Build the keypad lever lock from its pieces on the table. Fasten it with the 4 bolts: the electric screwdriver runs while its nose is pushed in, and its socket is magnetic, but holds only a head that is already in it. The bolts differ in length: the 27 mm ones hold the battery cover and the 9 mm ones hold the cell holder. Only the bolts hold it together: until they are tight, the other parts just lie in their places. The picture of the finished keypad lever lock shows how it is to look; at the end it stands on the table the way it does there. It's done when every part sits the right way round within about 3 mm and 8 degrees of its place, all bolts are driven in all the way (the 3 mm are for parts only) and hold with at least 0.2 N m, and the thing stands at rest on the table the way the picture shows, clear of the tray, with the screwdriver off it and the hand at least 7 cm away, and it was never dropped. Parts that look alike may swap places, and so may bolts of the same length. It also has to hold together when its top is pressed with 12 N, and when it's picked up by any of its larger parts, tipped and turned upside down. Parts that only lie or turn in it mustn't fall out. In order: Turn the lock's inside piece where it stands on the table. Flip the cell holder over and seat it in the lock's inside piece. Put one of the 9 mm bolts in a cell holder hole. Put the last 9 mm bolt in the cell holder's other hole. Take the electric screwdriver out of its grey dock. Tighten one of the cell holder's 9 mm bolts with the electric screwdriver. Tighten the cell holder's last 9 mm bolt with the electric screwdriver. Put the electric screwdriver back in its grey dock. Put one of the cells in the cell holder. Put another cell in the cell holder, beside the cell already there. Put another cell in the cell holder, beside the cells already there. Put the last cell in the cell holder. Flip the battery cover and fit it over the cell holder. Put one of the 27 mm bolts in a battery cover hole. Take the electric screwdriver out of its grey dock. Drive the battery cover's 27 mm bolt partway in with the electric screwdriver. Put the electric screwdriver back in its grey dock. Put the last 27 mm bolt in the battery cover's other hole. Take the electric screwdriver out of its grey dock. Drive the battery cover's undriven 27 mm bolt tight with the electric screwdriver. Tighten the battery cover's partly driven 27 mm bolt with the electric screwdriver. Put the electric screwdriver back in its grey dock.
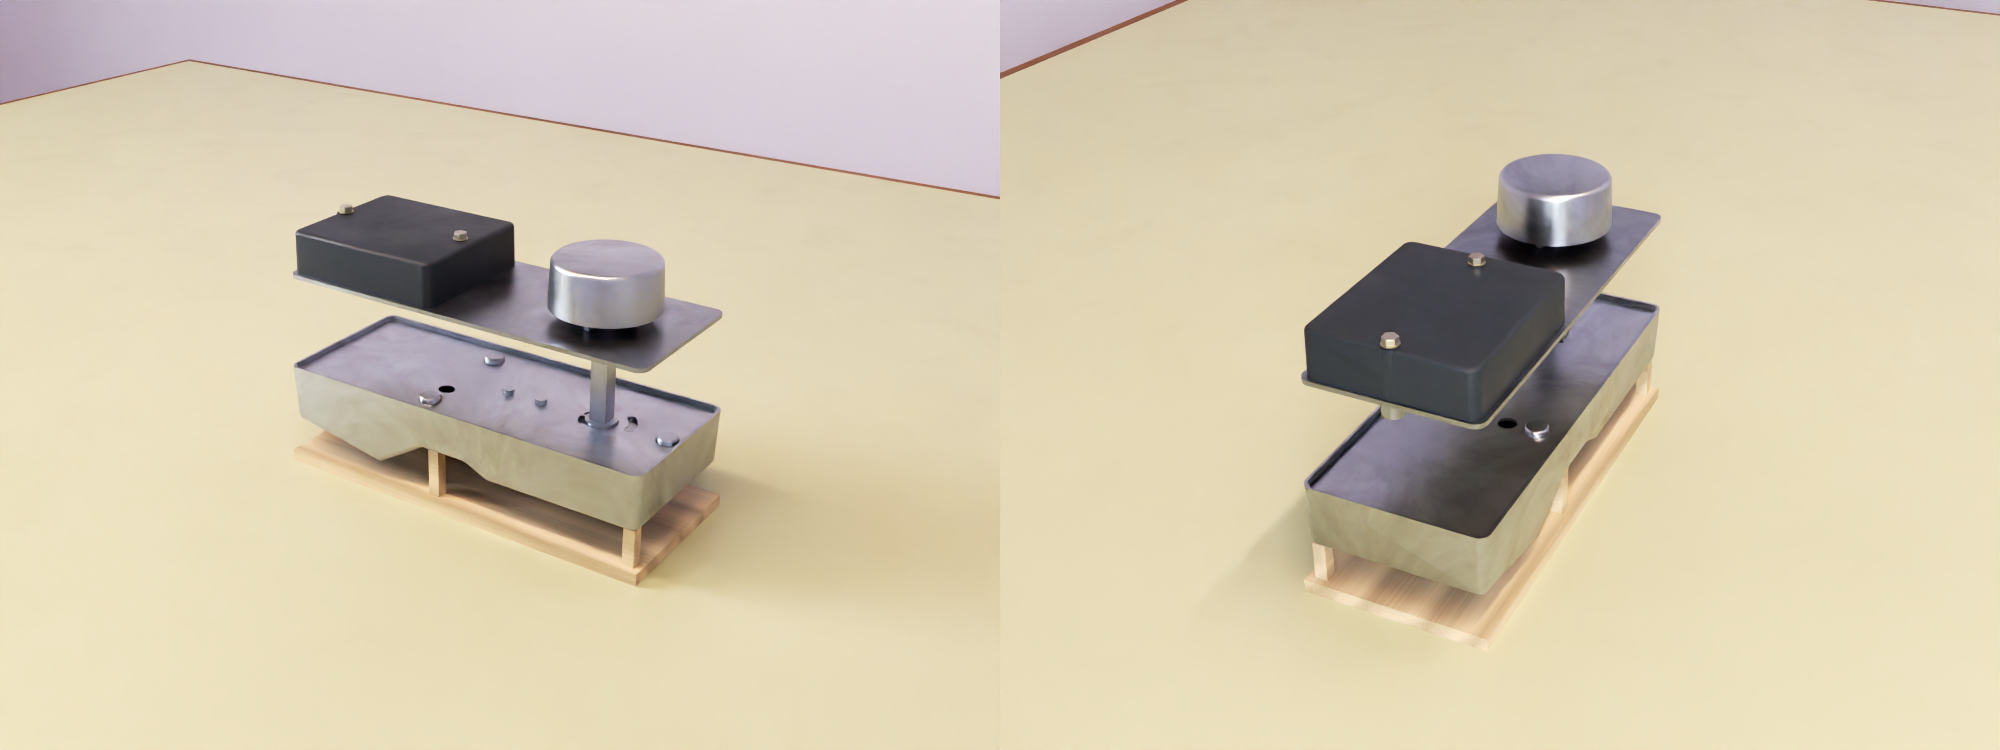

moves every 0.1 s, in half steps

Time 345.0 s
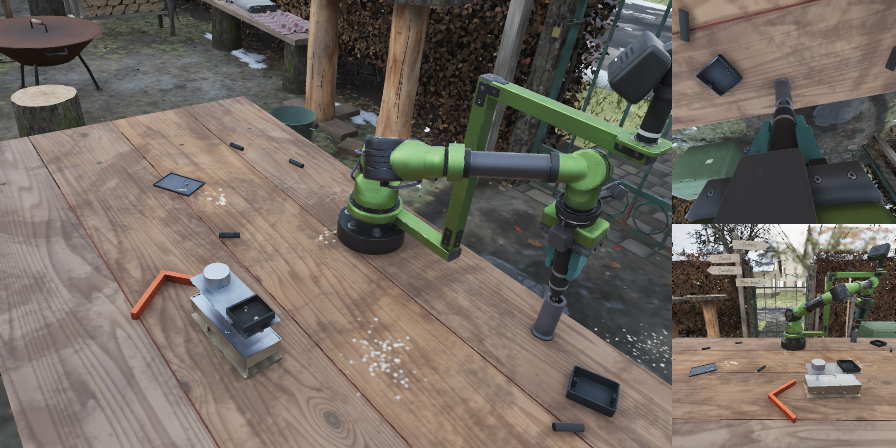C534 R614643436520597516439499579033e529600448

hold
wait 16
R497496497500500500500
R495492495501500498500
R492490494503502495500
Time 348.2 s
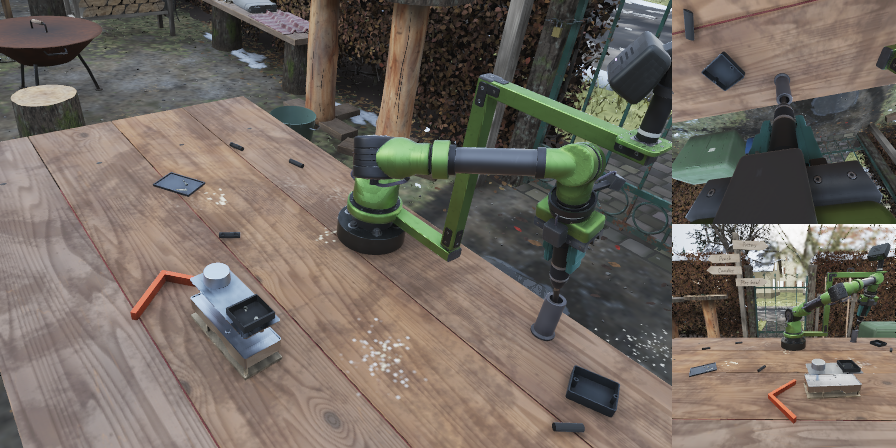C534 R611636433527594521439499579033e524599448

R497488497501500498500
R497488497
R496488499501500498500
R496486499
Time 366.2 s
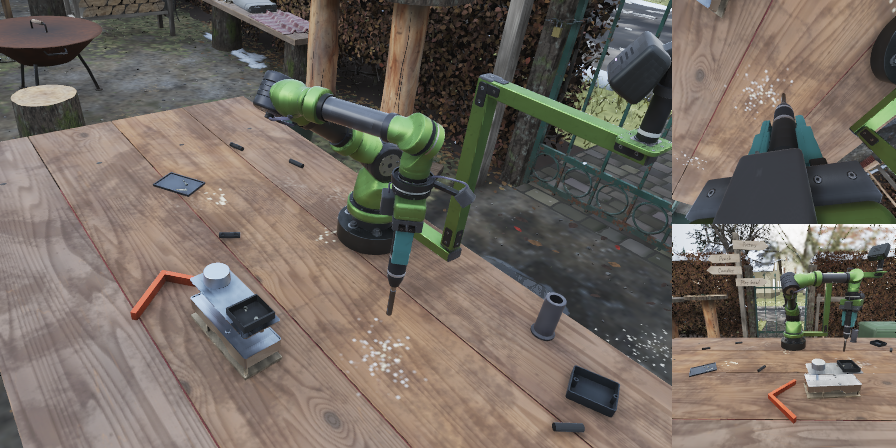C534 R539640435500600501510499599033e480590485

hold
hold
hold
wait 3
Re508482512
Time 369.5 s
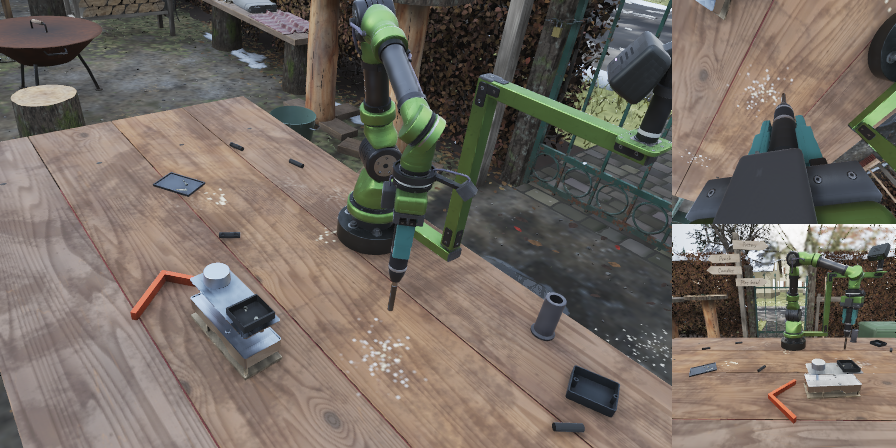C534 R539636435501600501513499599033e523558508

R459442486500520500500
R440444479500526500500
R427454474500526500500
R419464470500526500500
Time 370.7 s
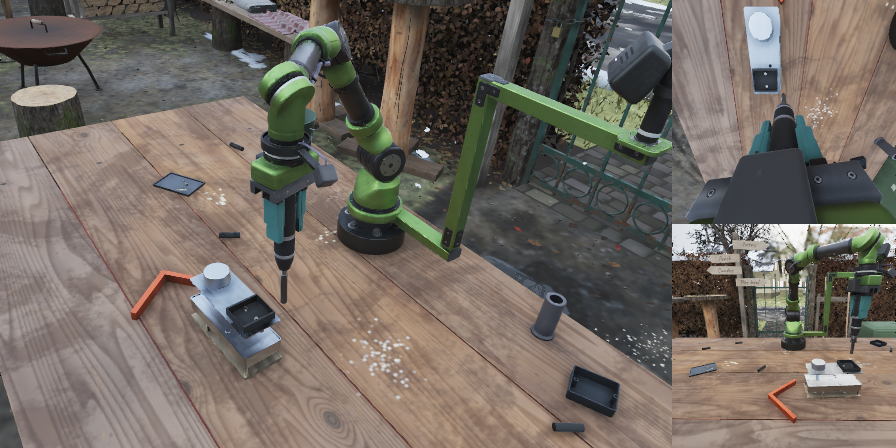C534 R489619417501600500562499578033e502568493

R431506475500526500500
R452512482501522502500
R472514489501516502500
R490508494500510500500
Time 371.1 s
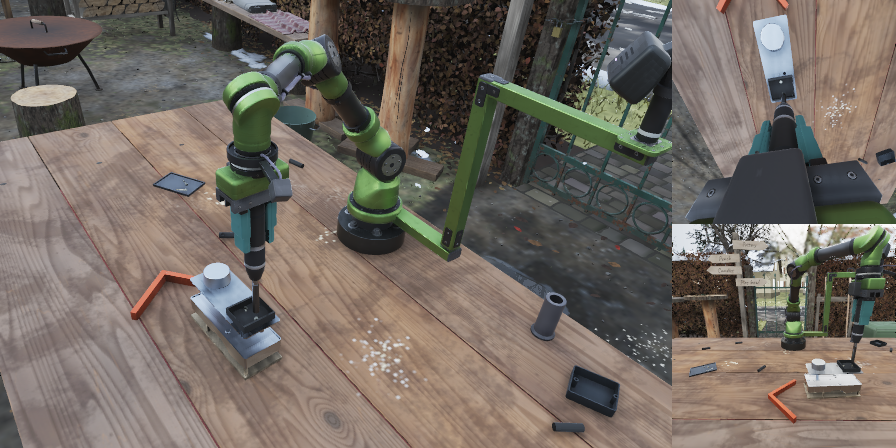C534 R478622413501600500574499567033e497573488

R498502499
R500498500498500501500
R501498502
hold
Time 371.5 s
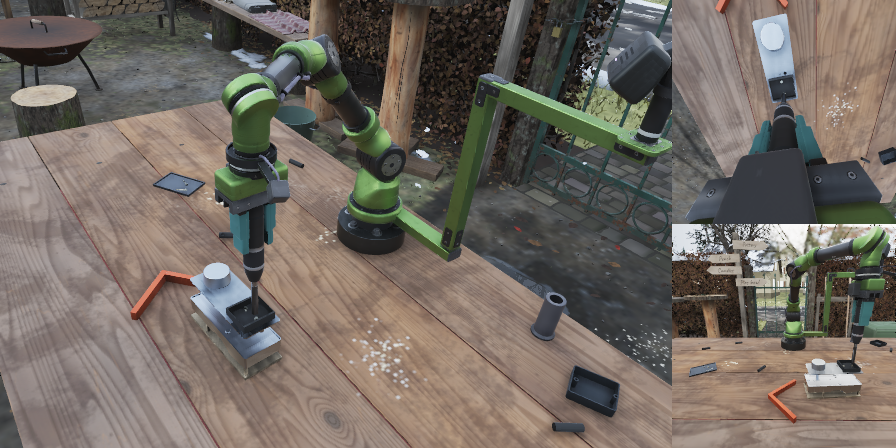C534 R478622413500600500576500566033e497573488

hold
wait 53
R499504498
R499512498
R500514500
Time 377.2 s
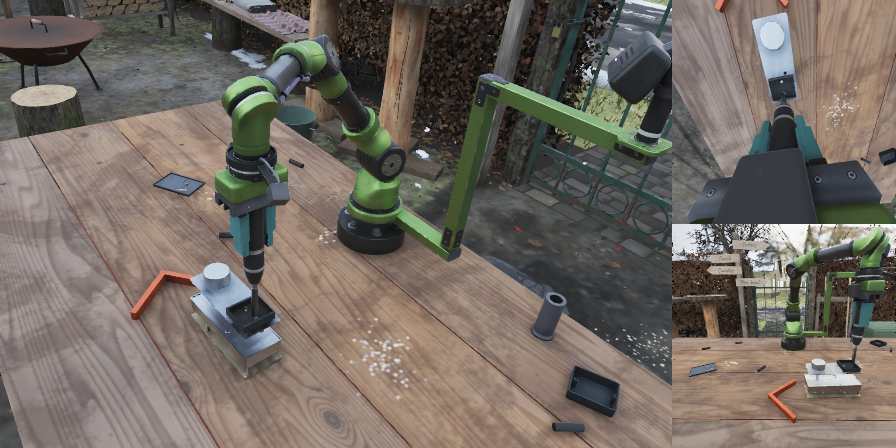C534 R478624413501600500575500566033e497573488

R500510500
R500508500
R500510500
hold
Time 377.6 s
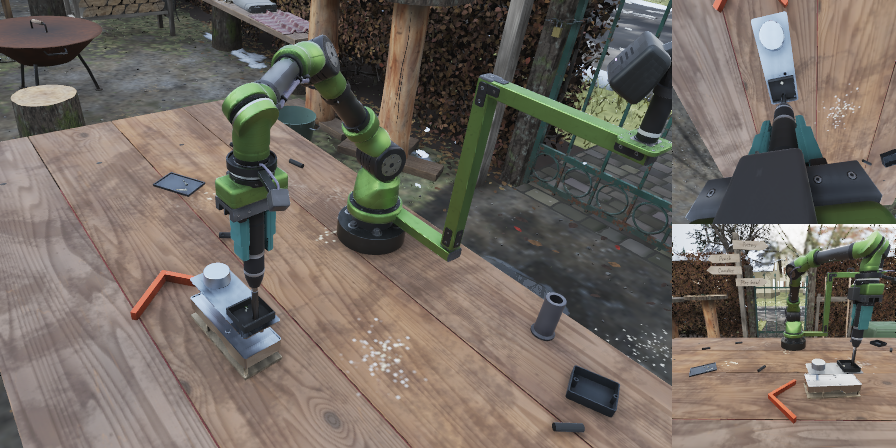C534 R478625413500600500575500566033e496573488

hold
hold
hold
hold
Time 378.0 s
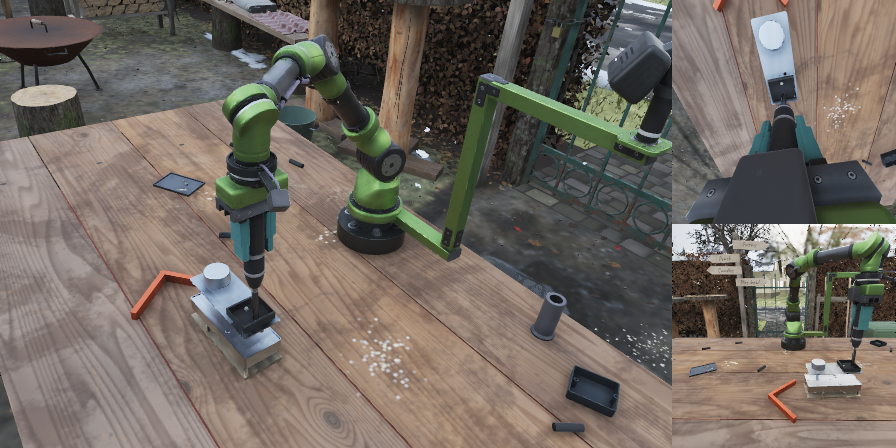C534 R478625413500600500575500566033e496573488

R499506498
hold
hold
hold
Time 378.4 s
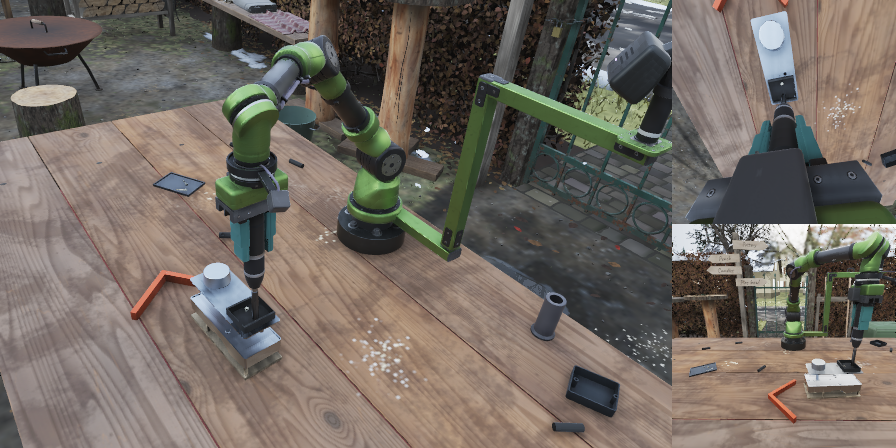C534 R478625413500600500575500566033e496573488

hold
hold
hold
hold
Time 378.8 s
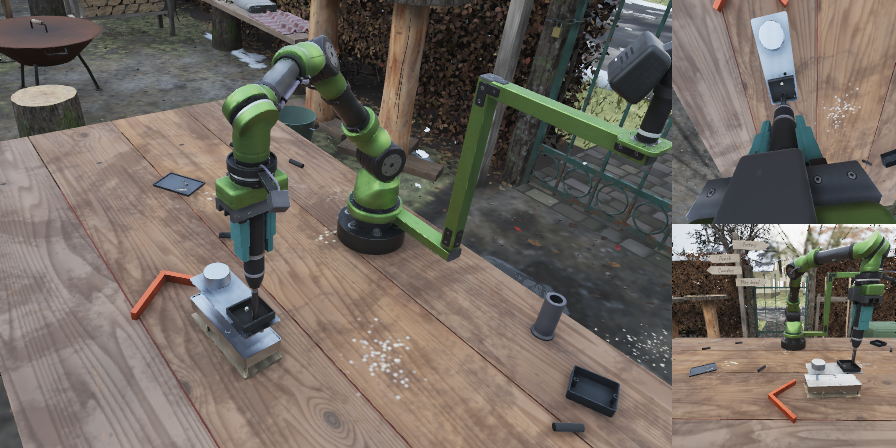C534 R478626413500600500575500566033e496573488

hold
hold
R498506499
hold
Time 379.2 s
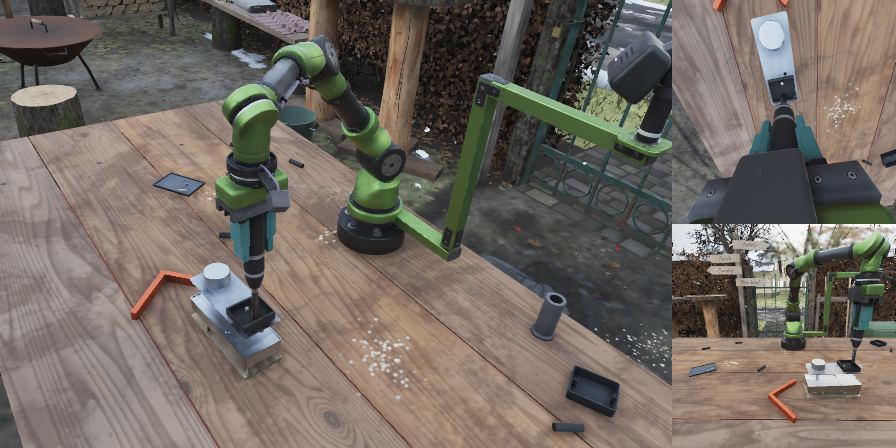C534 R478626413501600500575499566033e496574488

hold
hold
hold
hold
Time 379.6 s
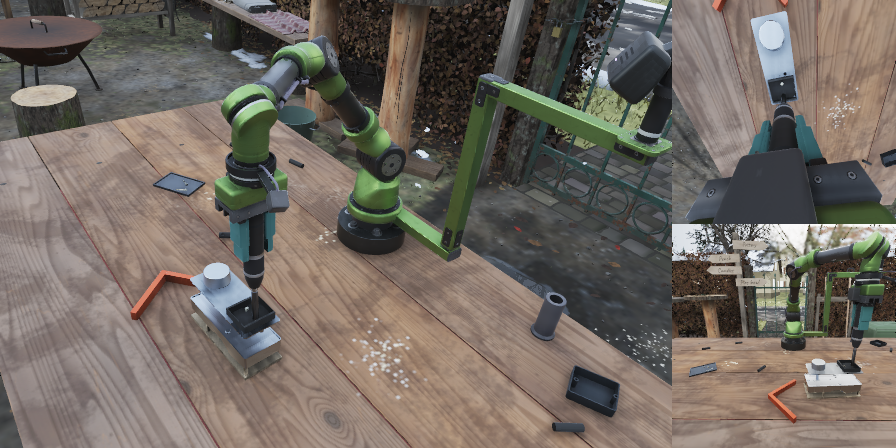C534 R478626413501600500576499566033e496574488

hold
hold
hold
hold
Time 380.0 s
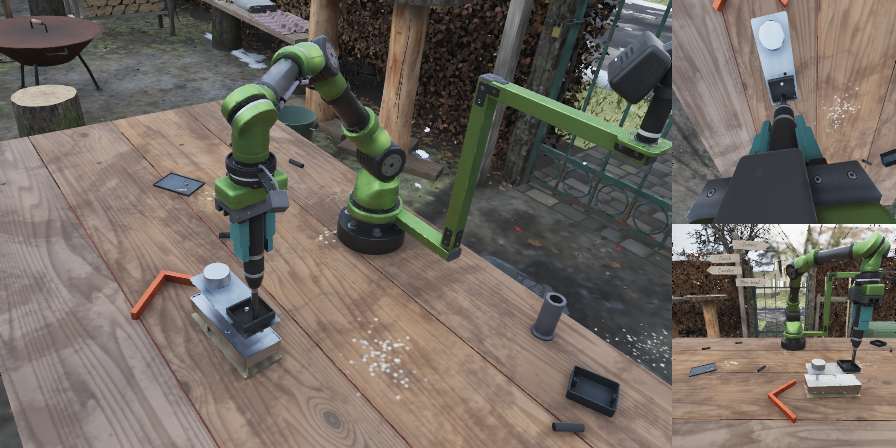C534 R478626413501600500576499566033e496574488

hold
hold
R499508498
hold
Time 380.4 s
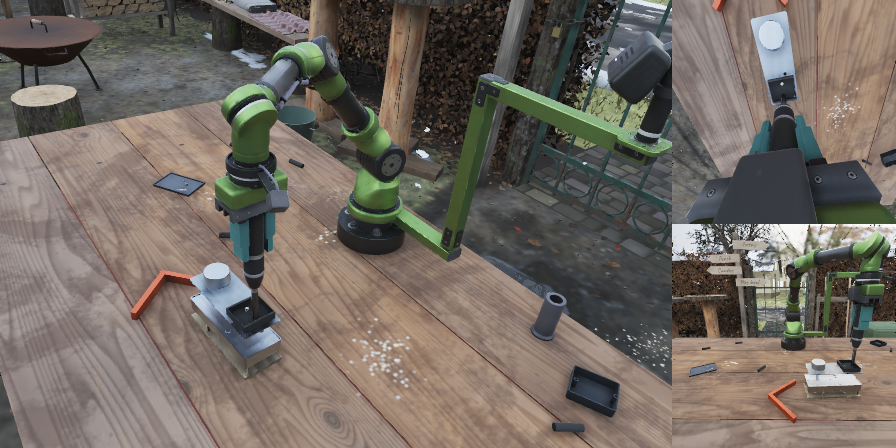C534 R478626413501600500576499566033e496574488

R500506500
hold
hold
hold
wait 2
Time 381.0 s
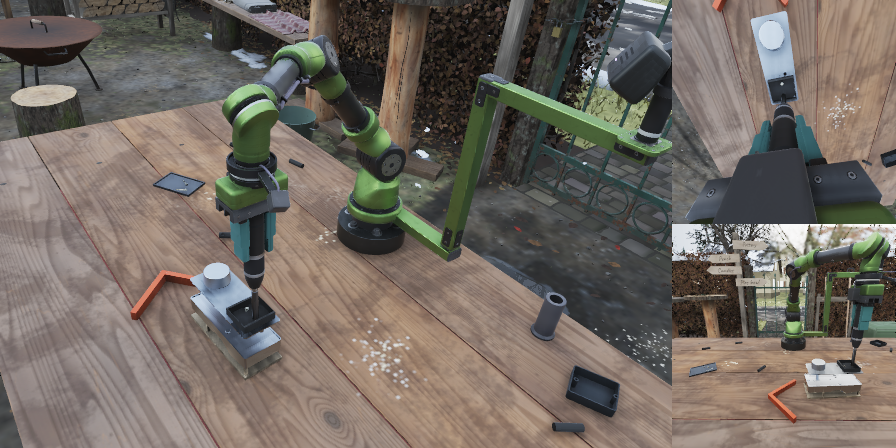C534 R478626413500600500575500566033e496573488

hold
R499508498
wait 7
Re621460457
hold
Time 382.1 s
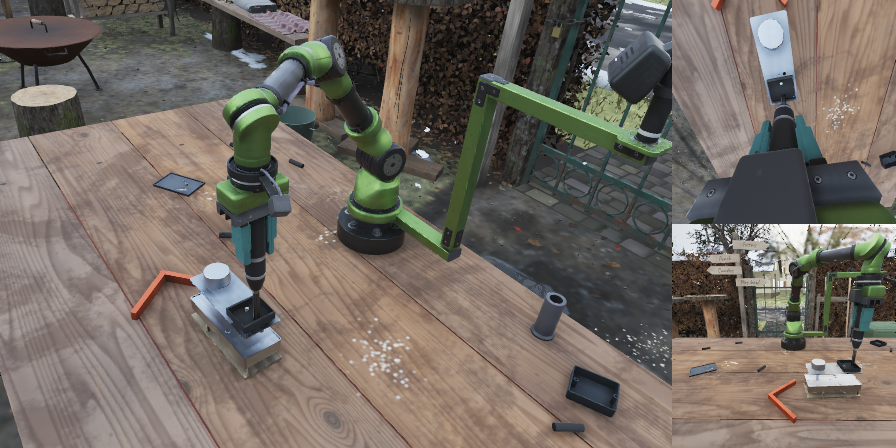C534 R478627412500600502575499566033e499572486

hold
hold
R494504502
R496510499
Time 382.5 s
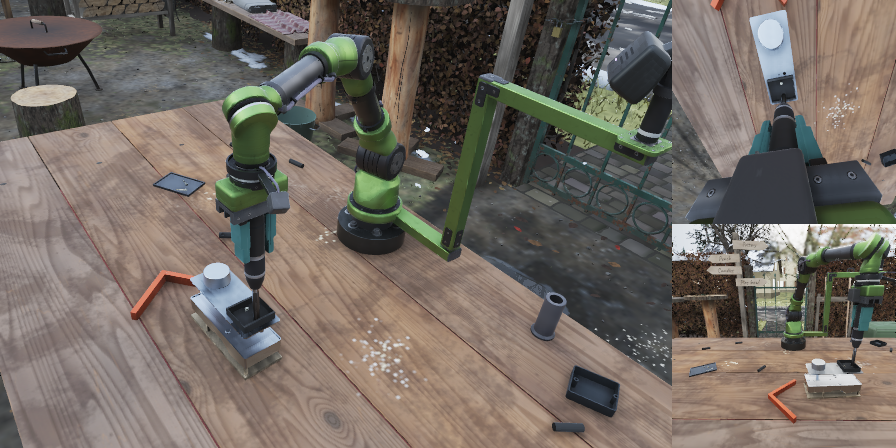C534 R478626413501600500575499566033e511569482

hold
R496506499
hold
hold
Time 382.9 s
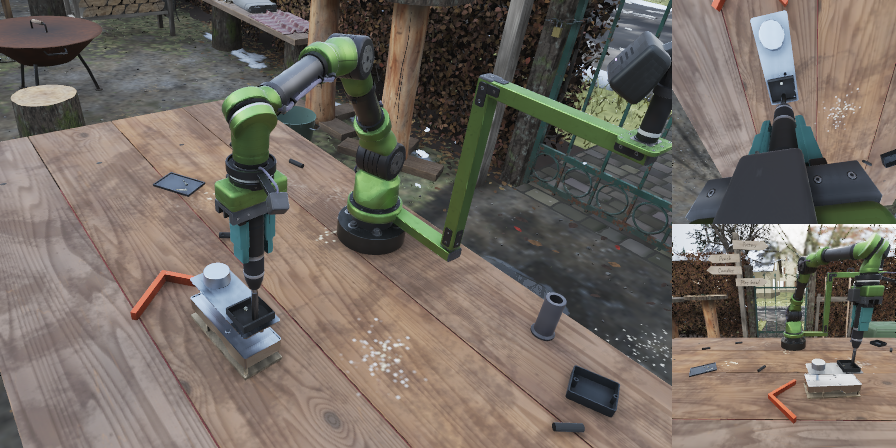C534 R478626413501600500575499566033e511569482

R498508499
hold
hold
hold
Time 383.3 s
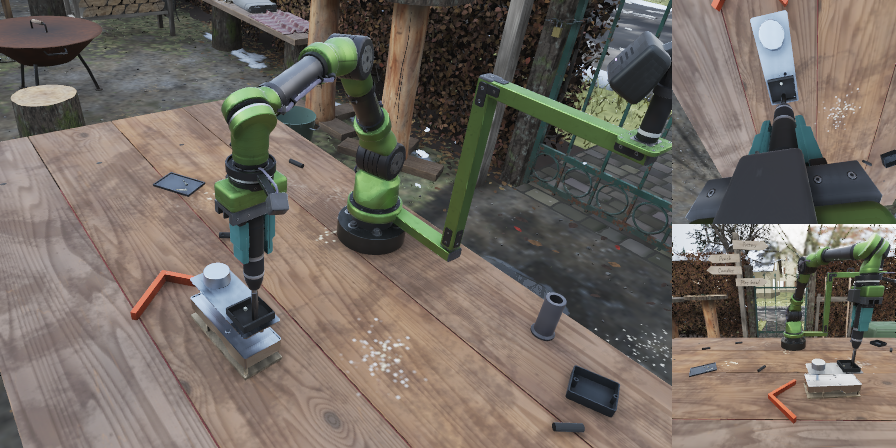C534 R478626413501600500575499566033e511569482

hold
hold
hold
R499508498
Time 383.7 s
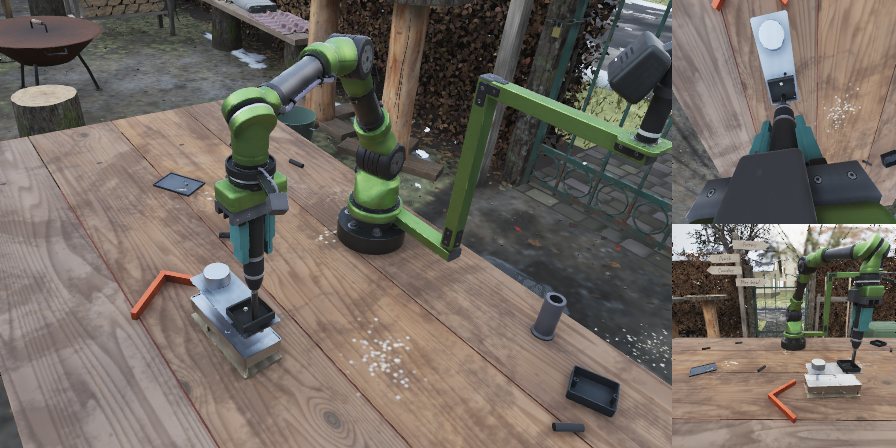C534 R478627413501600500575499566033e511569482

hold
hold
R498506499
hold
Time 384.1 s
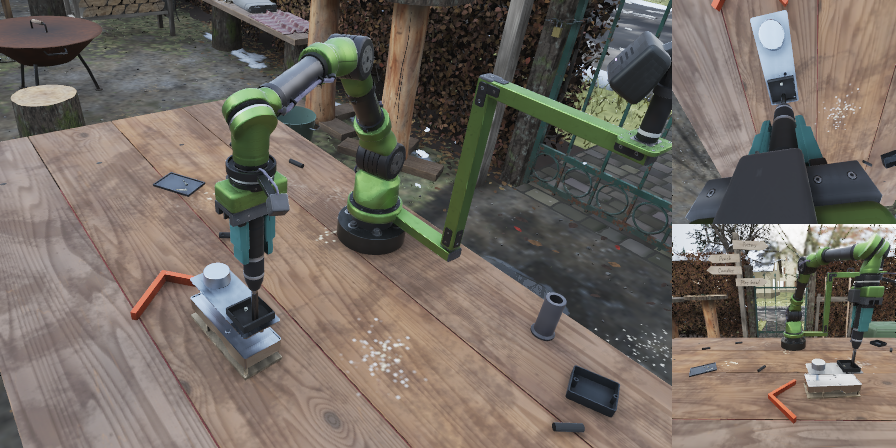C534 R478627413501600500575499566033e511569482

hold
hold
hold
Re520498490
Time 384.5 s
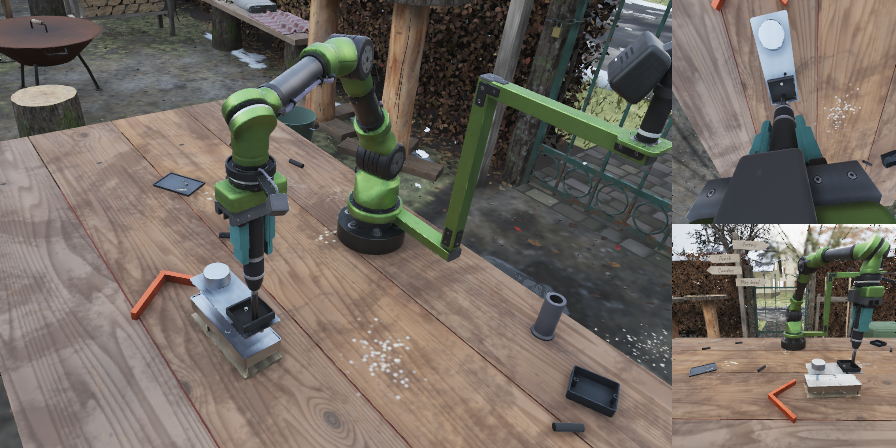C534 R478627413501600500575499566033e511569482

hold
hold
hold
hold
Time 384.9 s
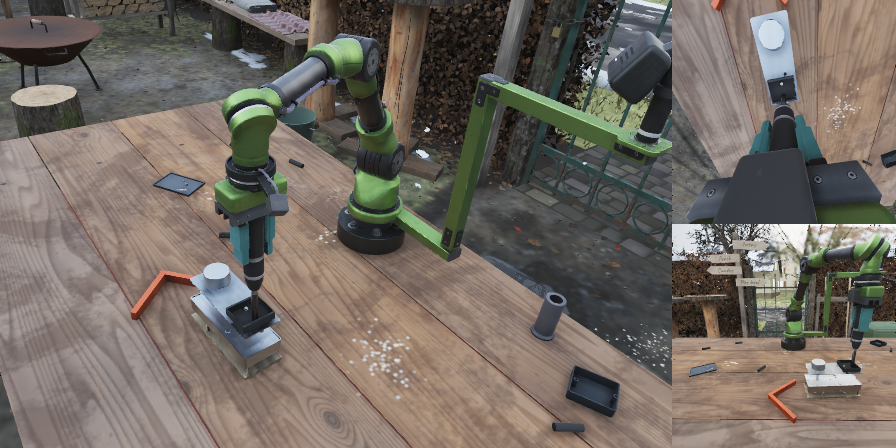C534 R478627413501600500575499566033e514569481

R498508499
hold
hold
hold
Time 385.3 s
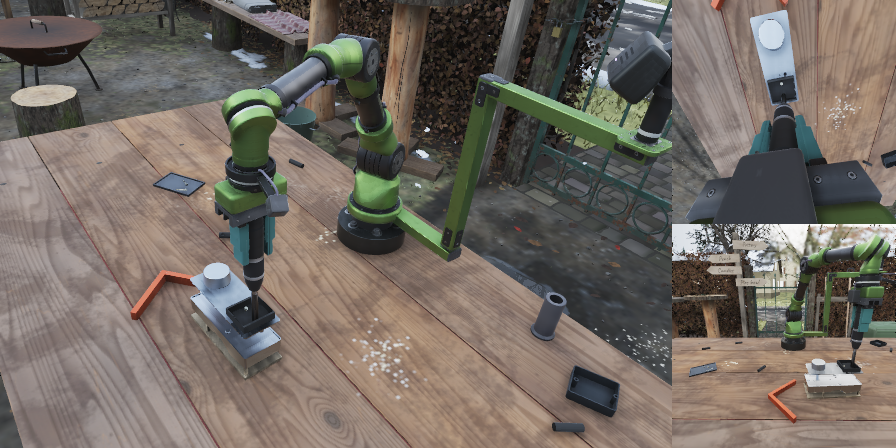C534 R478627413501600500575499566033e514569481

hold
R499508498
hold
hold
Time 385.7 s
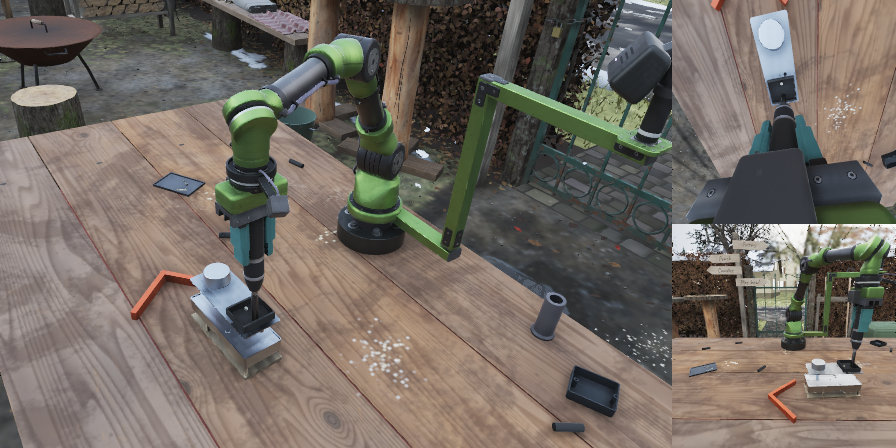C534 R478627413501600501575499566033e514569481

R498506499
hold
hold
hold
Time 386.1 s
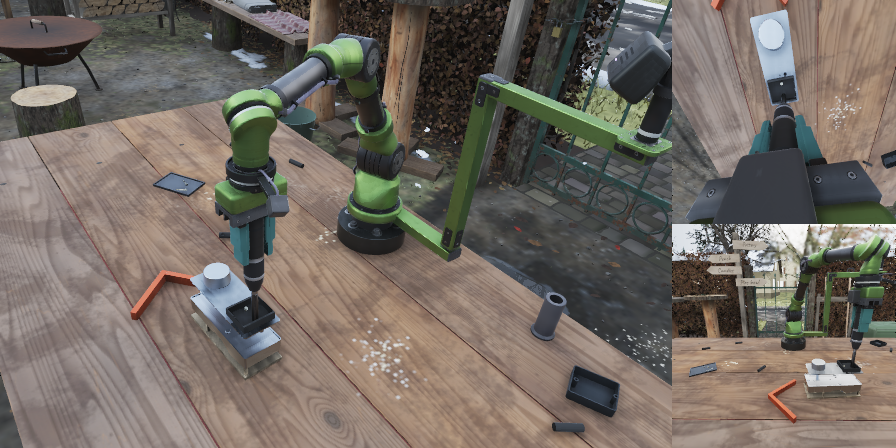C534 R478627413501600500575499566033e514569481

hold
hold
hold
R498502499
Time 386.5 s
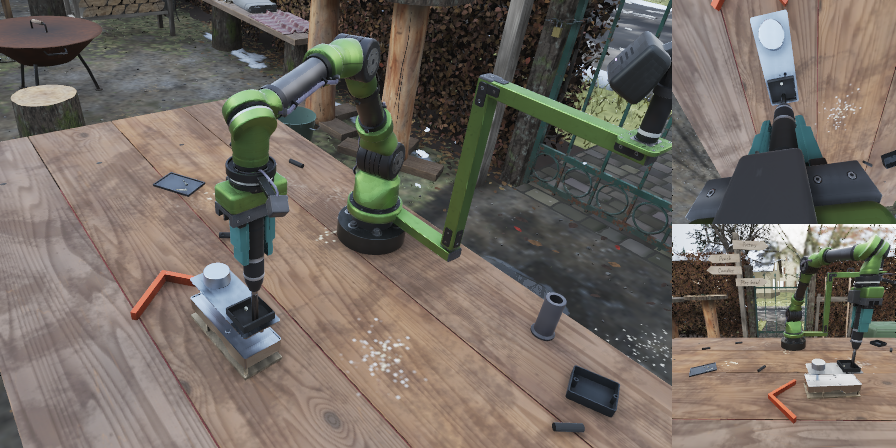C534 R478627413501600500575499566033e514569481

R498488499
R495476504
R486470516
R478474527
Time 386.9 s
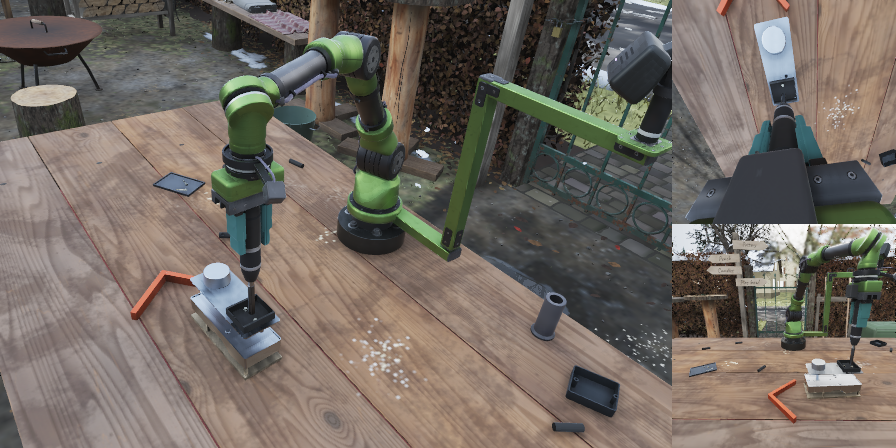C534 R476623415500600500575500566033e514568482

R478488527
R485498521
R492500510
hold
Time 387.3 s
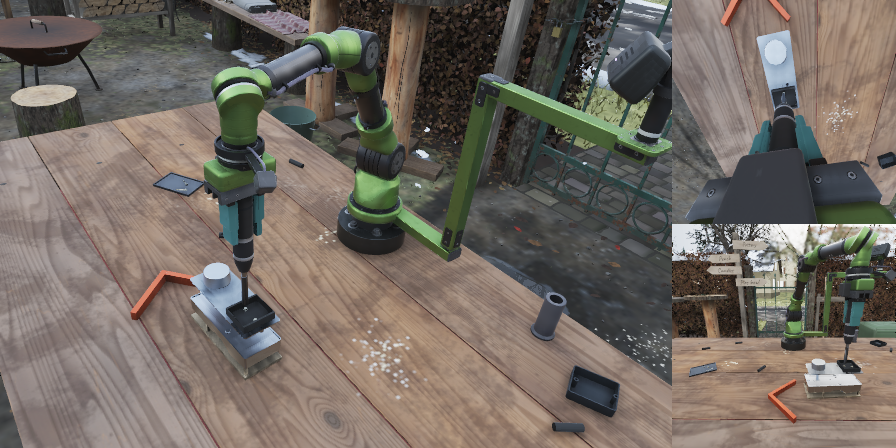C534 R473622418501600500575500566033e514567485

hold
R500498500
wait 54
R500500500
R501508502
R501514502
R500514500
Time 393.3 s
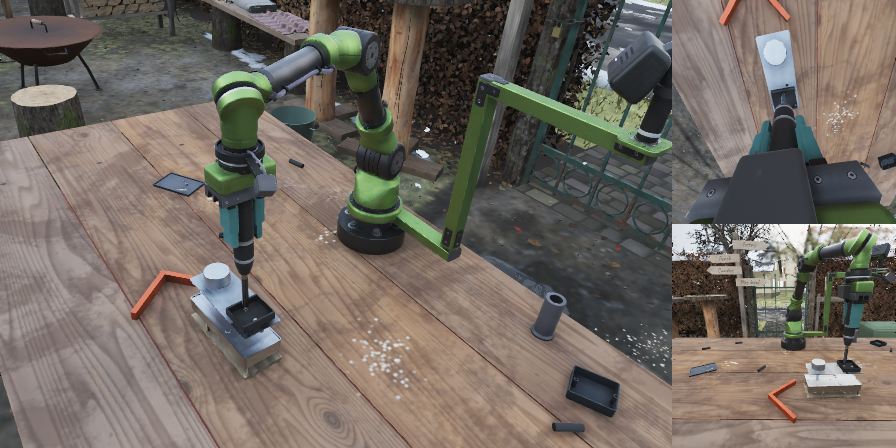C534 R473624418501600500575500566033e514567485

R500510500
R500508500
R500508500
R500506500
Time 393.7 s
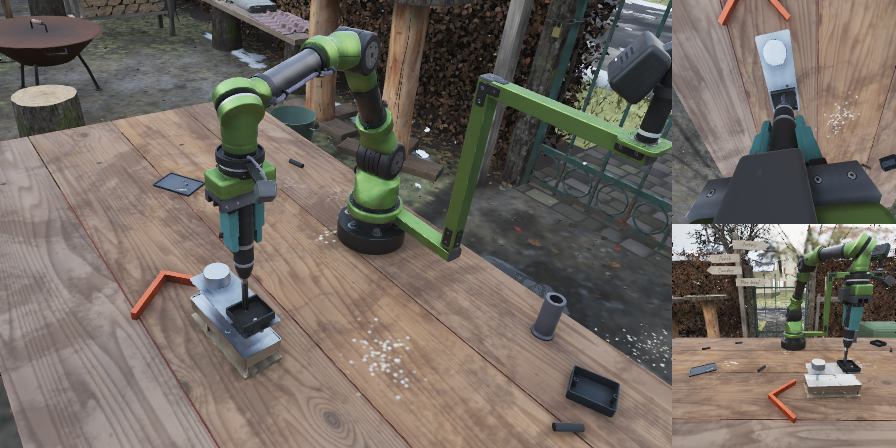C534 R473626418501600500575500566033e514567485

R500506500
R500506500
hold
R499506498
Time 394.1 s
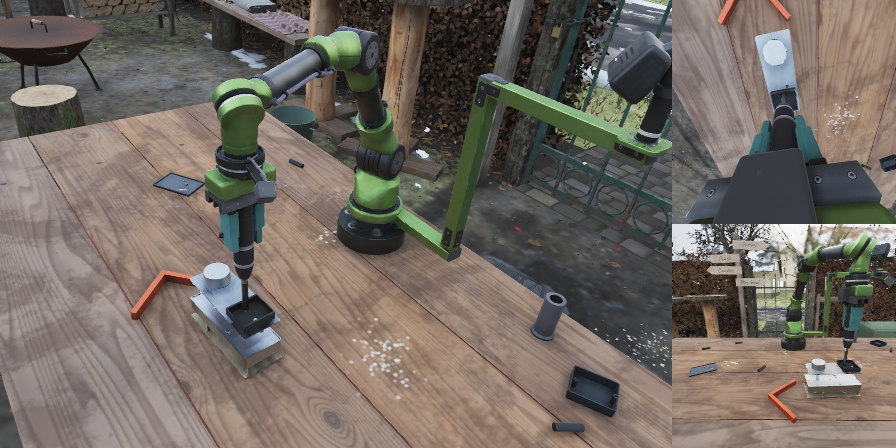C534 R473626419501600500575500566033e514567485

hold
hold
hold
hold
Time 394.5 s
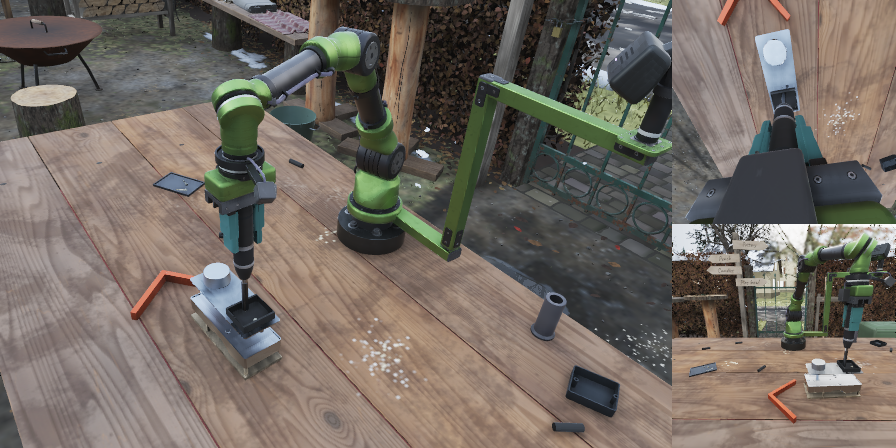C534 R473626418501600500575500566033e514567485

R500506500
hold
R501506498
hold
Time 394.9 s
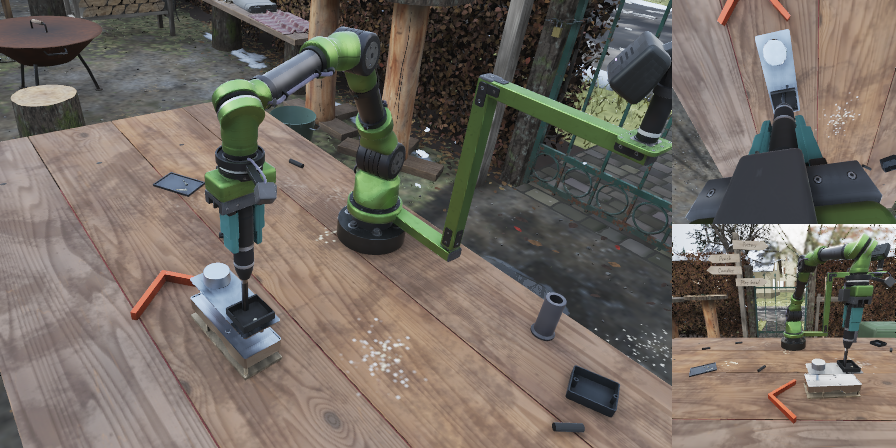C534 R473626418500600500575500566033e514567485

hold
hold
R499508498
hold
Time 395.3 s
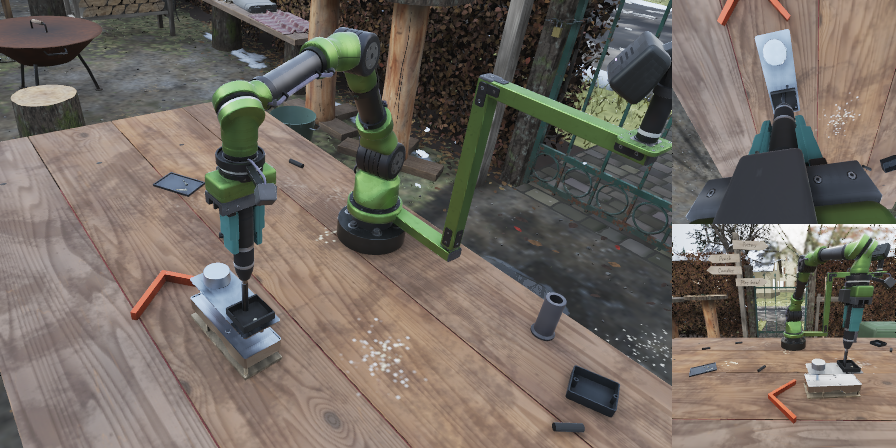C534 R473627418500600500575499566033e514567484

R501506498
hold
hold
hold
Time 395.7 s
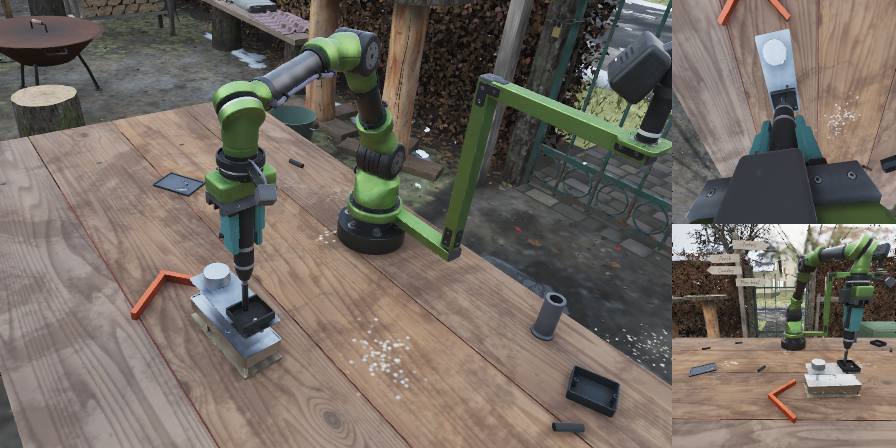C534 R473627418500600501575500566033e514567484

R501506498
hold
R499508498
hold
